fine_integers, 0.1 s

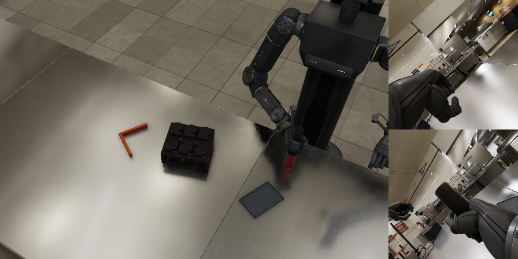R 459 64 161, 17 98 6, 98 -17 14, 0, tips 30 53 86, 17 30 59, 4 29 59, -8 26 56, -19 26 54. L 546 271 286, 49 -7 -87, -86 12 -50, 3, tips 14 -28 90, 15 -51 92, 5 -37 62, -8 -34 55, -18 -33 50. Base. Camera 1448 142 1326, -56 -33 -76, -50 87 0
45912,6419,16121,-12268,-11902,-14650,0,2958,5287,8647,1670,3024,5923,441,2892,5912,-756,2566,5583,-1875,2553,5369,54584,27096,28611,-18094,20698,-5511,275,1446,-2835,9030,1499,-5073,9165,544,-3667,6203,-832,-3390,5524,-1771,-3259,4956,0,0,0

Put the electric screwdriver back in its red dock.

45838,6375,16127,-12353,-11835,-14632,0,2858,4187,9647,1670,3224,8123,441,2992,6712,-856,2866,5683,-1775,2853,4969,54571,27100,28631,-18086,20695,-5492,219,1452,-2840,9030,1492,-5059,9155,541,-3684,6213,-835,-3382,5526,-1719,-3225,4935,-6,-6,2
